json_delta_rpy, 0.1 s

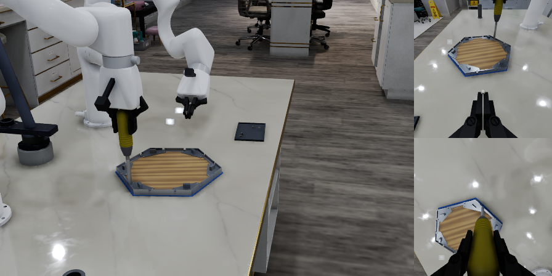R 347 -112 185, 0 0 -100, -100 9 0, 34. L 410 257 92, 0 -85 -52, -100 0 0, 2. Camera 814 -1153 620, -22 89 -39, 97 23 -2

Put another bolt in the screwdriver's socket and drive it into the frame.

{"right": {"position": {"x": -0.1, "y": 0.0, "z": -1.0}, "rotation": {"roll": -0.2, "pitch": -0.1, "yaw": -3.8}, "grip": 0.00}, "left": {"grip": 0.00}}
